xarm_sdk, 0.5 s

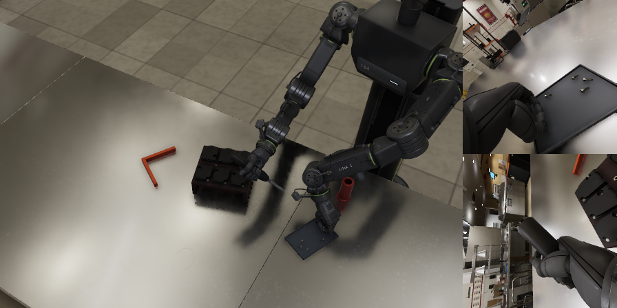R 733 -46 225, 73 64 25, 62 -45 -64, 0, tips 30 55 86, 16 30 60, 5 28 59, -7 25 56, -18 25 53. L 595 161 7, 8 -1 -100, -12 -99 0, 0, tips 15 -34 90, 16 -44 91, 5 -37 57, -8 -35 51, -17 -33 46. Base. Camera 1361 515 1326, -45 -46 -76, -71 71 0
right.set_servo_cartesian([732.8, -46.2, 225.1, -68.8, -46.4, -64.3])
right.set_gripper_position(0)
right.move_thumb(30.2, 54.6, 85.5)
right.move_index(16.4, 29.7, 59.5)
right.move_middle(4.6, 28.4, 59.4)
right.move_ring(-7.4, 24.9, 56.2)
right.move_little(-17.9, 24.7, 53.4)
left.set_servo_cartesian([594.9, 161.5, 7.0, 179.8, -4.8, -7.0])
left.set_gripper_position(0)
left.move_thumb(14.9, -33.8, 90.3)
left.move_index(16.4, -44.3, 91.4)
left.move_middle(5.0, -37.3, 57.0)
left.move_ring(-8.1, -35.1, 51.1)
left.move_little(-17.5, -33.4, 45.9)
base.move(0.0, 0.0, 0.0)

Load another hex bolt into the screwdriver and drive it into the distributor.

right.set_servo_cartesian([732.6, -45.8, 225.7, -69.1, -46.4, -64.0])
right.move_thumb(28.4, 57.9, 83.6)
right.move_index(17.5, 36.7, 45.6)
right.move_middle(4.1, 37.3, 48.9)
right.move_ring(-8.7, 36.7, 44.1)
right.move_little(-18.1, 34.6, 37.4)
left.set_servo_cartesian([594.4, 161.5, 2.1, 179.8, -4.7, -7.0])
left.move_thumb(14.9, -32.3, 90.3)
left.move_index(16.3, -45.9, 91.4)
left.move_middle(5.0, -37.4, 56.3)
left.move_ring(-8.2, -35.1, 51.2)
left.move_little(-18.0, -33.6, 45.6)
base.move(0.1, 0.0, 0.0)
